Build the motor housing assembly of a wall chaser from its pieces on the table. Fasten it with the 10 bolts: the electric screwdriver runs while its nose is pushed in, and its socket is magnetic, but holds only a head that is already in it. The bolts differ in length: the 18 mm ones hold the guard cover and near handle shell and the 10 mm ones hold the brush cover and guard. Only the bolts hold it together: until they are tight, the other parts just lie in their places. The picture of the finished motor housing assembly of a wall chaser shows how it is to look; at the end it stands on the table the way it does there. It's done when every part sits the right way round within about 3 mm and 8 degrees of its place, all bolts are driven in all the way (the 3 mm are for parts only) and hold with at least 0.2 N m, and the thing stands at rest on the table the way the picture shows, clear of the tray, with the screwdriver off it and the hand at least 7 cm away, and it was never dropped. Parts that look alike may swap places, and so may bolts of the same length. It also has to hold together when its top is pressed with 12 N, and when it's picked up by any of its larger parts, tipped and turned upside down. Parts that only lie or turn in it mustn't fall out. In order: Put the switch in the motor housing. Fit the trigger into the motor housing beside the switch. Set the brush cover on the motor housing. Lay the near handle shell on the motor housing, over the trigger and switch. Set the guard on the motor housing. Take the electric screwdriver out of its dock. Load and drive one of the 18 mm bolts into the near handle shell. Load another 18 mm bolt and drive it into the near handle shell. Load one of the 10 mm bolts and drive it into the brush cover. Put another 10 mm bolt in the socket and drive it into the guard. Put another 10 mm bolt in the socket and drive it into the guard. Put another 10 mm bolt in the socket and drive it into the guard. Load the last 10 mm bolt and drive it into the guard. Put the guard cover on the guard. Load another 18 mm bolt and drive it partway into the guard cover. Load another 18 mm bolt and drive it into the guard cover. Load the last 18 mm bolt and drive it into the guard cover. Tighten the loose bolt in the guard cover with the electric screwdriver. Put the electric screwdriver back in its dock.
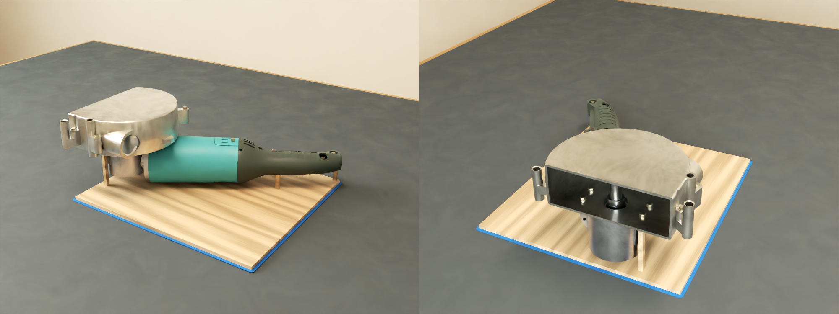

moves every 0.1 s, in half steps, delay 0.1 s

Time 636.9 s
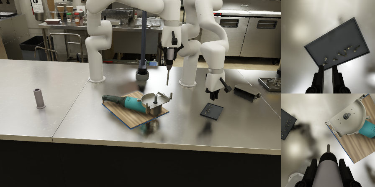C529 R542594521501598482400500496038e445533579 L607646508515599505415515450015e583526591

L496504503495464496500
L498504504495462496500
L498502504496462494500
L499502502494464493500
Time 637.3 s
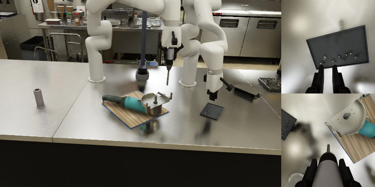C529 R542594521501598482400500496038e445533579 L607646509516598506432516428015e582526590

L497502501494464493500
L498504504494462495500
L496504503494464495500
L498502504494464495500
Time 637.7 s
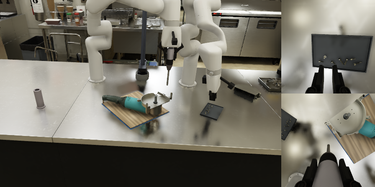C529 R542594521501598482400500496038e445533579 L606647509519598506454515412015e581526590

L498502504494464495500
L499502502494462493500
L498504504494462493500
L499504502492464494500
